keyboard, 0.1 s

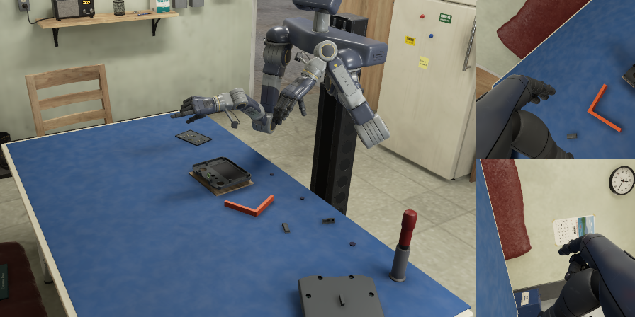R -203 743 1786, -85 51 13, -42 -49 -76, 72, tips 15 -12 123, 15 105 124, 6 44 75, -10 40 66, -21 39 60. L 185 624 1542, 0 100 0, 86 0 52, 96, tips 15 12 123, 21 -106 124, 4 -106 125, -13 -107 122, -28 -104 102. Base. Camera 1728, 1 45 89, 100 -2 0

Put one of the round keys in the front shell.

B -4 26 0.0
